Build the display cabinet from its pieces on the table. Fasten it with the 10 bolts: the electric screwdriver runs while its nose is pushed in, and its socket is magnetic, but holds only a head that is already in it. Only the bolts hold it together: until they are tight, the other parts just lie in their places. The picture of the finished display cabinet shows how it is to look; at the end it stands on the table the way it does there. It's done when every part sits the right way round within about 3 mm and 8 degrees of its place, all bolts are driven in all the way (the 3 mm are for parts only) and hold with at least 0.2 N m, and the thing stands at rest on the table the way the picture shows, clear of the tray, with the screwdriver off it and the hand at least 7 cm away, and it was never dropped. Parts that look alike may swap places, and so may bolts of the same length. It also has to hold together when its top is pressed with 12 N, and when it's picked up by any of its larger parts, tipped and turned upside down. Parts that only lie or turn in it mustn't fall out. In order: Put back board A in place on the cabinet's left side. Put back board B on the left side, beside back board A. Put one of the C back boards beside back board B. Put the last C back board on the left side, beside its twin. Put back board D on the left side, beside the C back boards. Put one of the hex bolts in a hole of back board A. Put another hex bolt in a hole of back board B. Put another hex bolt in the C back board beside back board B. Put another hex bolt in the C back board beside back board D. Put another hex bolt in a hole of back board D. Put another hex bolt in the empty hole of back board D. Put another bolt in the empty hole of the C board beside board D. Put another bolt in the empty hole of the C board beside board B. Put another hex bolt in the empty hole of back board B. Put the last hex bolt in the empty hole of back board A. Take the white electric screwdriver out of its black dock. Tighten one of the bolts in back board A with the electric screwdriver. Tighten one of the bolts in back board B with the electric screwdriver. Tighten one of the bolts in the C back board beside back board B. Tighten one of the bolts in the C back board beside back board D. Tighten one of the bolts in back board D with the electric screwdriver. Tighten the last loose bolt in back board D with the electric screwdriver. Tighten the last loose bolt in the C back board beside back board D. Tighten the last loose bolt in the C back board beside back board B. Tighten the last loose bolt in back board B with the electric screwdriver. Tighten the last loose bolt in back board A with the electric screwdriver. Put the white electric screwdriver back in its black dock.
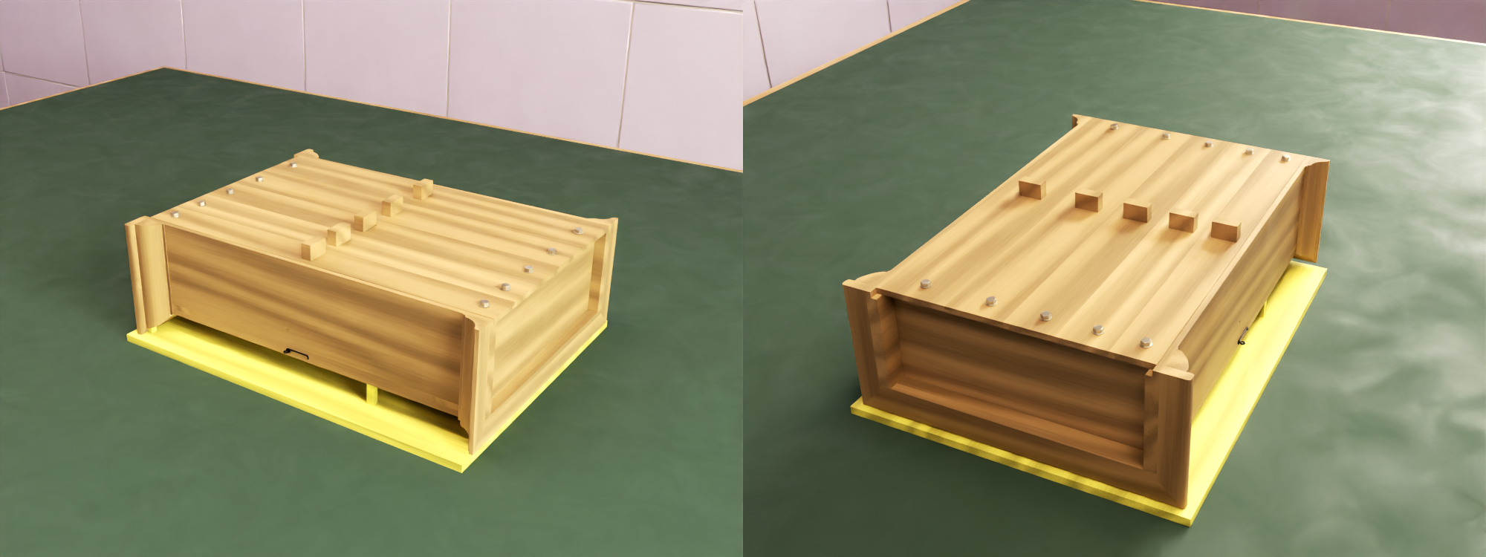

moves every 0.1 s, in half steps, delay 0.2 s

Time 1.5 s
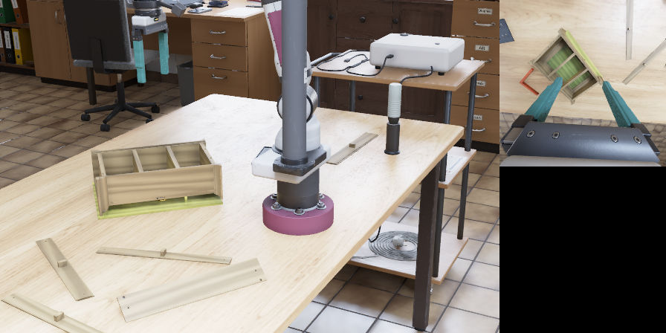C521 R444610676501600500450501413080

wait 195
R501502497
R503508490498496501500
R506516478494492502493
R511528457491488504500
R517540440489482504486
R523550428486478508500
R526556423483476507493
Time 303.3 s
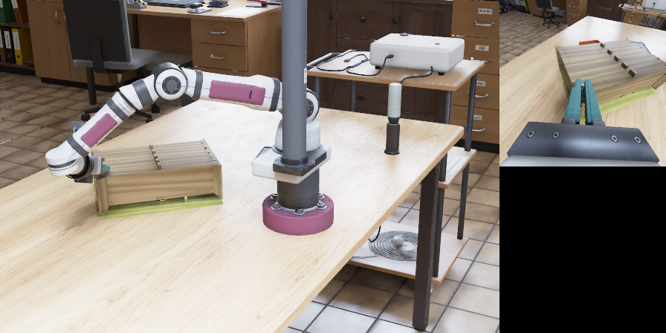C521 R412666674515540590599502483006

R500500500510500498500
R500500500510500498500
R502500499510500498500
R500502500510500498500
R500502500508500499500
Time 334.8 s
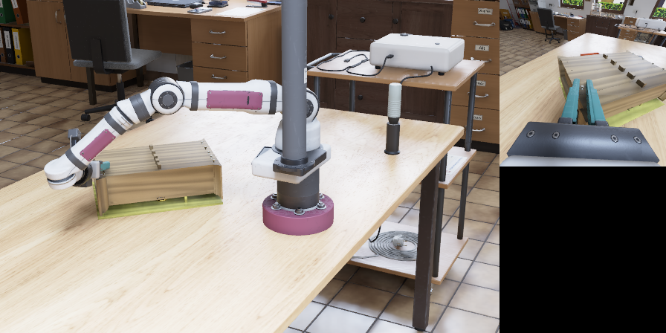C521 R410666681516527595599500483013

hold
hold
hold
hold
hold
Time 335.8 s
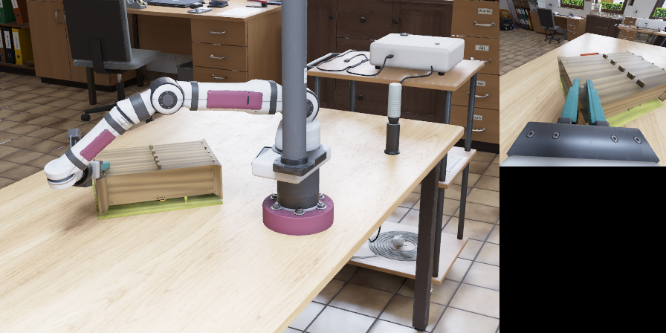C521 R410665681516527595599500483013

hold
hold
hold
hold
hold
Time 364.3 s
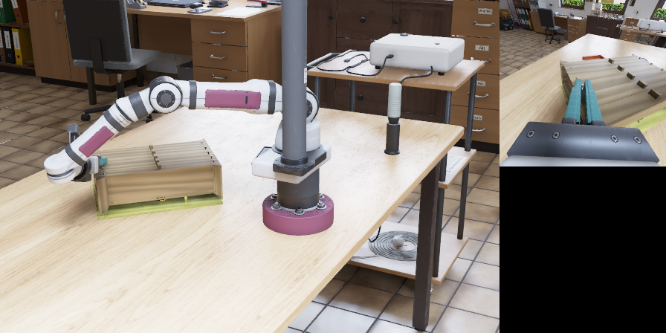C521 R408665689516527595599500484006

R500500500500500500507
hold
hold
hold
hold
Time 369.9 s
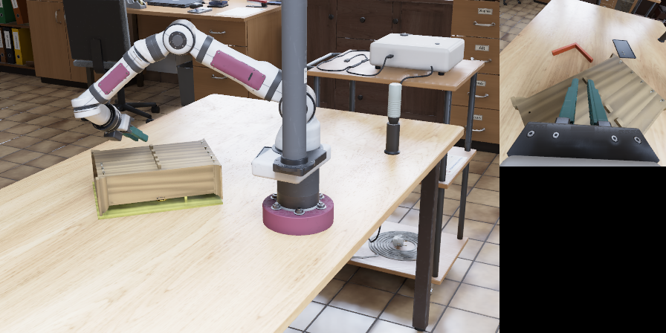C521 R432659713538558572590493458017

R578504557471524509500
R579506553474524510500
R581506548475524512497
R580506546475524514500
R578508545475524514500
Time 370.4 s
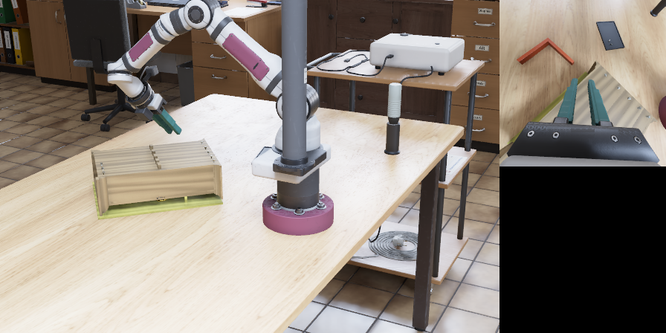C521 R453660728545577545580488441020

R577514543477522513500
R577520543478522515500
R579530542481522516500
R580538539481522516500
R579544536481522516500
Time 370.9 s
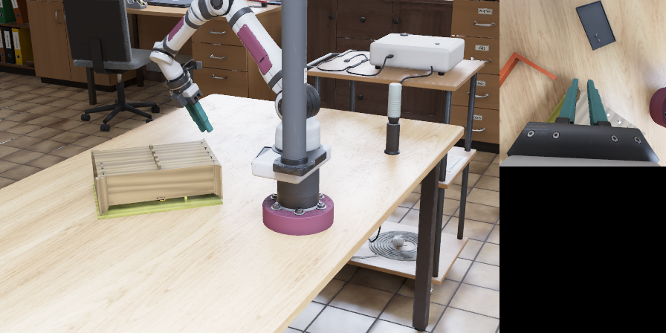C521 R474664739539590517568484429017

R575548533483522517500
R574550531484520519500
R576550528484520519500
R572548525486520518500
R567544523488518518500
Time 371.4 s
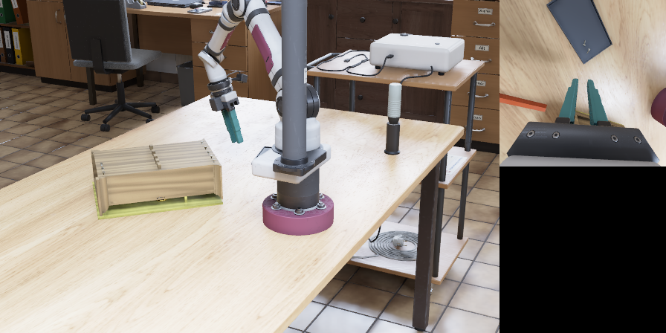C521 R496678749523597492555480418017

R552534518492514514500
R535522512495510509500
R519512505
hold
hold
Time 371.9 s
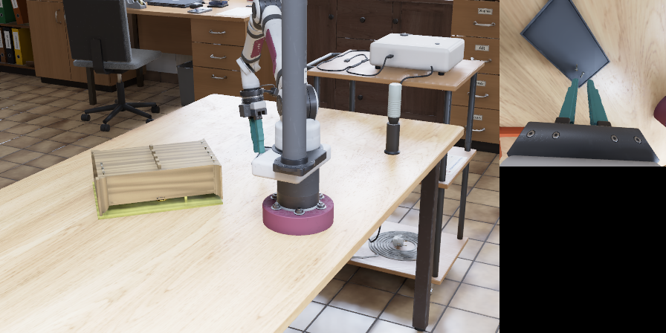C521 R508686753510598482547479414017

hold
R501500502500500500500
hold
R500500500
hold
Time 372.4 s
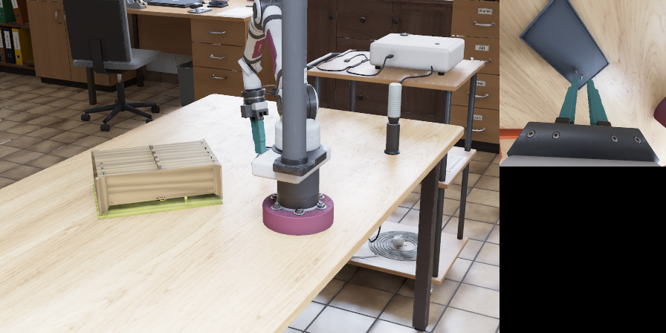C521 R508686753510598482547479414017

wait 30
R500498500500502500500
R500498500502506499500
R500498500502512499500
R501496502503520497500
R501496502505528496500
R501498502505534496500
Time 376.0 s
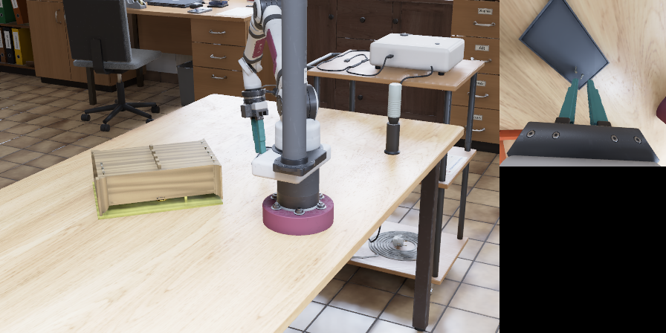C521 R508686753510598483543480412017

R501498502505536496500
R501500504505536496500
R503502503505538496500
R503502501504538494500
R501500502504536494500
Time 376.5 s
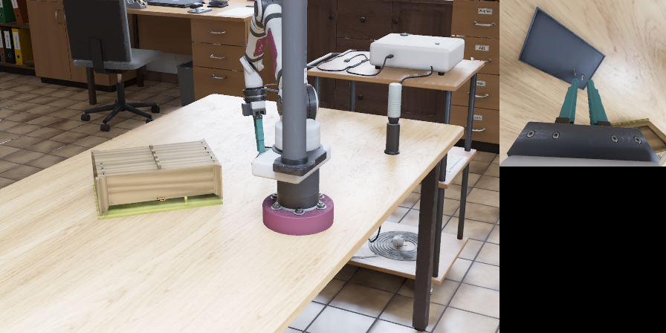C521 R508685753509598484514483402017

R501500504505536496500
R501500504505538496500
R501500502505538496500
R501500502505536496500
R501500502505536496500
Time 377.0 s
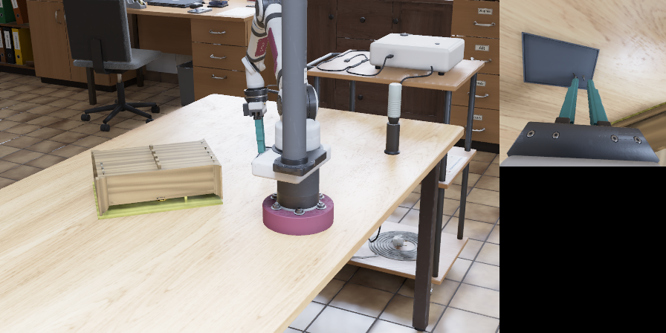C521 R508686754508599486479488403017

R501500502506538498500
R501500502506538498500
R503500501503538497500
R503502501503536497500
R501502502503536497500
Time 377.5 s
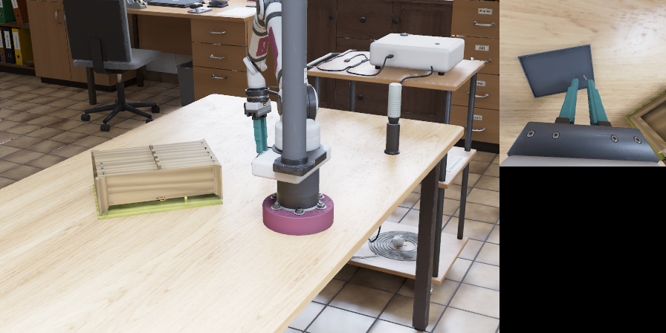C521 R508686754506599488447493416017

R501500502504538499500
R501500502504538499500
R501500502506536498500
R501500502503536497500
R503500501503538497500
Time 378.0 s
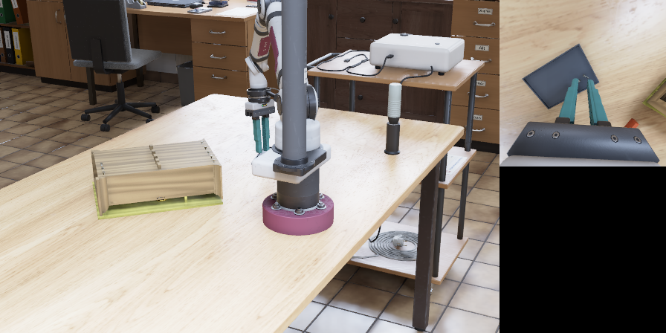C521 R508686755505599490421497439017

R503500503504538499500
R501500504504538499500
R501500502504536499500
R501500502504536499500
R501500502504538499500
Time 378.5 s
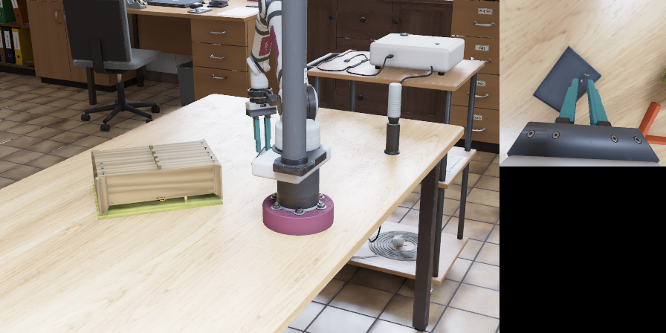C521 R508686756504600492405501470017

R501500504504538499500
R501502504502538499500
R501502502502538499500
R501500502504536499500
R501500502504536500500
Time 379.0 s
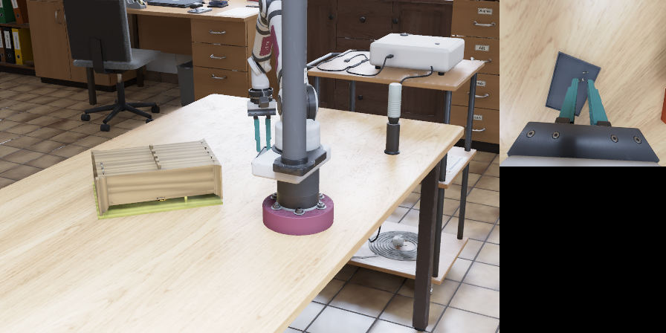C521 R508686757503600494400503504017

R501500502503538501500
R503500501502538499500
R501500504502536499500
R501500504503536501500
R501500504504538500500
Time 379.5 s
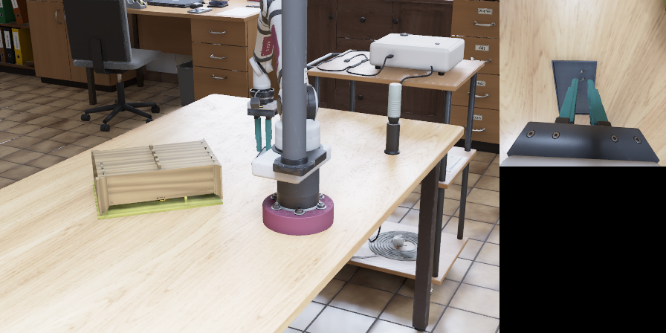C521 R509687758502600496408503539017

R501500502504538500500
R501502502503536501500
R501502502502534499500
R501502502502530499500
R500502500501520502500
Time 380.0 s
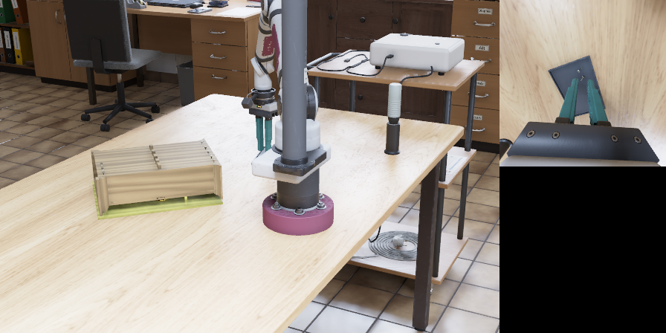C521 R509687759500600499426501568017

R500502500501512502500
R500502500500506500500
hold
hold
hold
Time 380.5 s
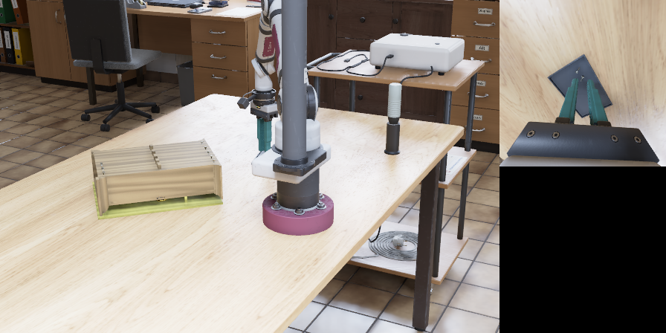C521 R509687759500600499439500579017

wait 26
R500500500500500500495
R500504500
R500512500500502500500
R500518500500504500500
R500522500500504500500
R500520500
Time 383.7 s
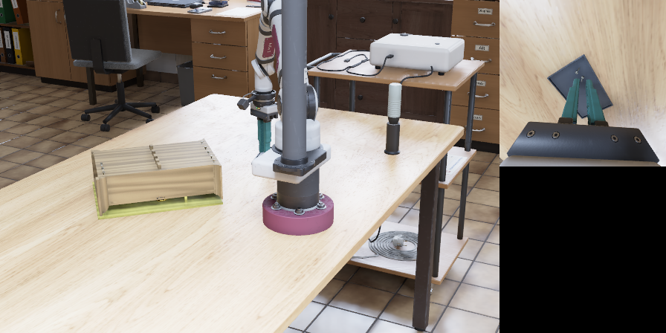C521 R509688759500600499439500580012

R500516500
R500508500
R500504500
hold
R500500500500500500495
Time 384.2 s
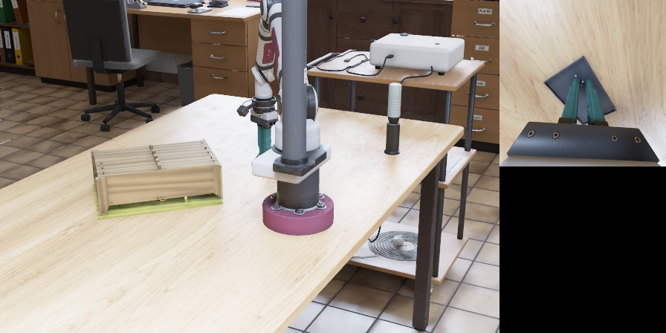C521 R509693759500600499441501581012

R500500500
hold
hold
hold
R500500500500500500497
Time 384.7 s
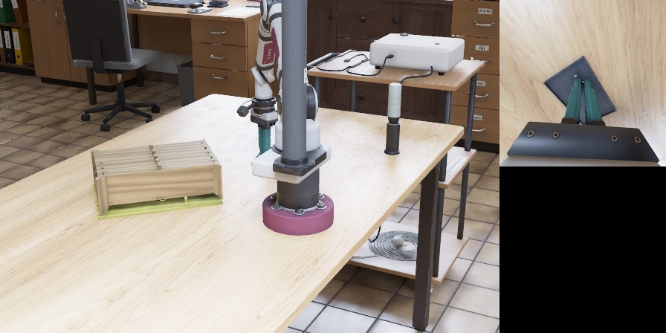C521 R509693759500600499441501581007

R501500502
R501500504
R503500507500500500507
R504500511
R504500511
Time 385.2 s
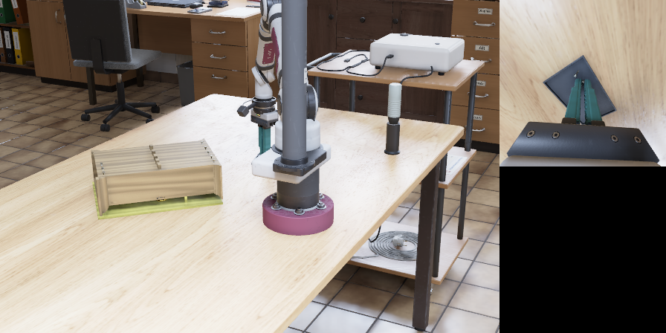C521 R509693760500600499441501581006

R504500509
R502500506502500499515
R501500502502500499506
R500496500500502500500
R498492501
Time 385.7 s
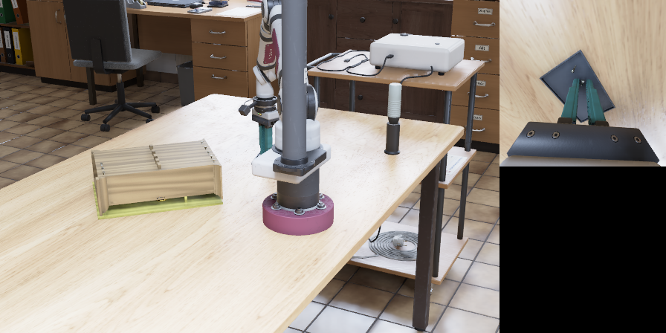C521 R510693762500600499441500581020

R496488501500508500503
R492484497500518500500
R491484493500524500500
R491488493500524500500
R492492497500516500500
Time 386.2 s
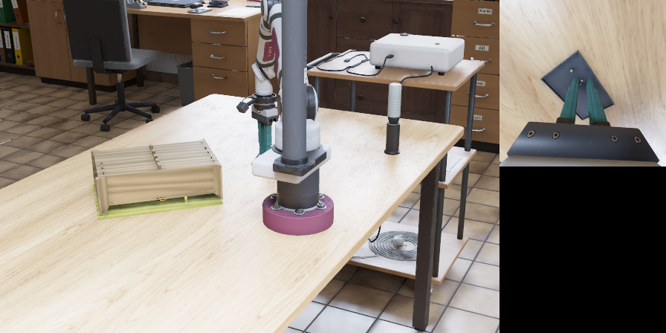C521 R510691762500600500447500585015

R497498497500508500500
R500500500500502500505
hold
R500500500
R500500500500500500497
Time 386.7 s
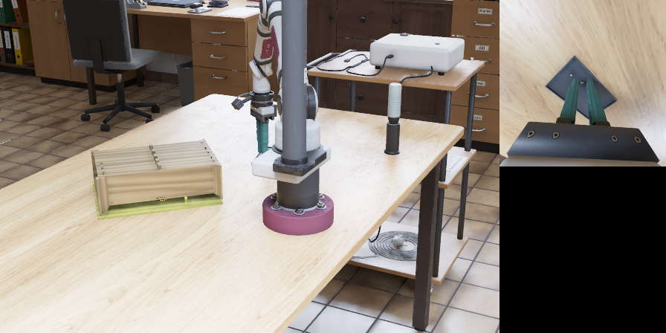C521 R508689761500600500458500591015

hold
hold
hold
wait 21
R500502500500500500496
R499510498
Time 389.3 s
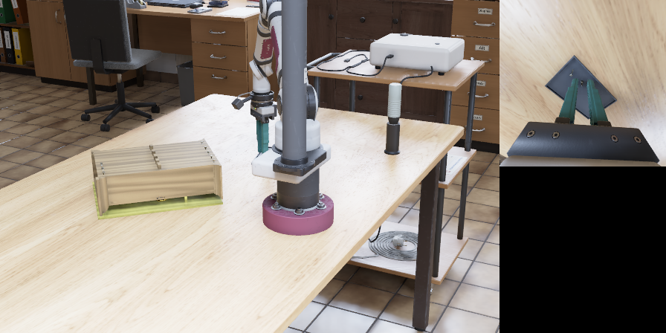C521 R508689761500600500458500591017

R499516498
R499520498500502500500
R499516498
R500510500
hold
